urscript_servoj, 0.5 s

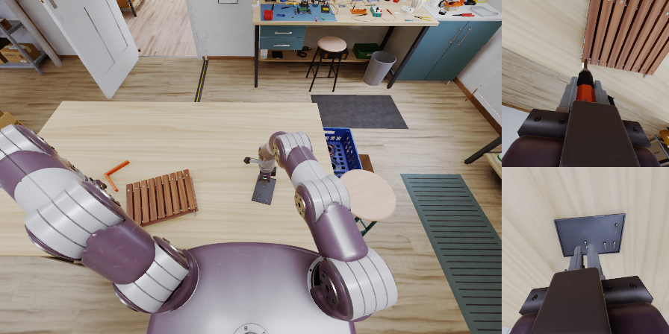R joints -16 82 5 64 0 29 113, 522 -51 825, -1 0 -100, -99 13 1, 12. L joints 55 38 30 78 0 33 -35, 314 543 993, -1 -1 -100, 33 -94 1, 31. Torso joints 850. Base. Camera 14 5 1713, 55 1 -83, 2 -100 0
servoj([-0.2866, 1.4330, 0.0869, 1.1095, 0.0054, 0.5120, 1.9778]) # right
rq_move(223) # right
servoj([0.9575, 0.6646, 0.5281, 1.3646, -0.0035, 0.5836, -0.6159]) # left
rq_move(172) # left
set_torso([0.850])
set_base([0.000, 0.000, 0.0000])

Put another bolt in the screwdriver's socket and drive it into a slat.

servoj([-0.2862, 1.4331, 0.0871, 1.1096, 0.0072, 0.5112, 1.9756]) # right
servoj([0.9606, 0.6756, 0.5324, 1.3605, -0.0046, 0.5721, -0.6182]) # left
rq_move(255) # left
set_base([0.000, 0.000, 0.0002])
